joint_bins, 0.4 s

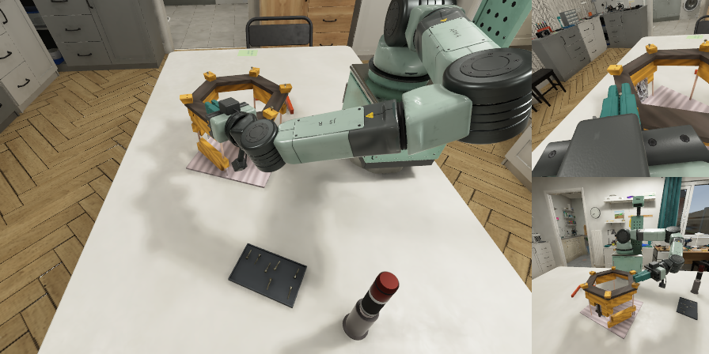R joints -84 86 -69 103 -11 41 114, 483 75 235, 50 -85 -15, -86 -50 -1, 6. Camera 395 648 584, -4 -70 -72, -100 7 -1

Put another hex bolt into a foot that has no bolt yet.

128 129 128 128 128 128 128 0
